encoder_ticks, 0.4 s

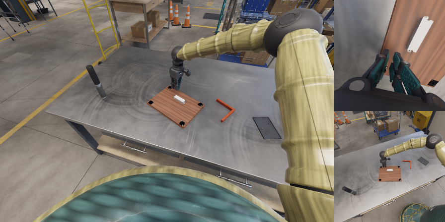R joints 109 5 48 75 124 58 -9, 851 93 59, 1 3 -100, -88 47 0, 13. Torso joints 580. Camera 125 14 664, 63 12 -77, 19 -98 0
3292,2100,2592,2900,3460,2705,1943,13,580

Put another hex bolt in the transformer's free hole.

3329,2146,2558,2959,3439,2774,1840,12,578
